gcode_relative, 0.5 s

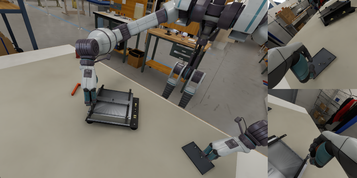R 786 -247 188, -1 -1 -100, 70 71 -1, 21, tips 14 35 153, 34 74 154, 9 80 154. L 545 361 54, 0 0 -100, -77 63 -1, 2, tips 24 -42 133, 27 -75 135, 9 -54 92. Base. Camera 1074 166 652, -68 -42 -60, -61 78 15

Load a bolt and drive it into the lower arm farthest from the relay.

T1 G91 G1 X-0.5 Y-0.3 Z-0.8 A0.1 B-0.1 C0.3 S6.8
T1 M100 (thumb) 2.2 0.7 -0.5
T1 M100 (middle) 0.7 -0.3 -0.1
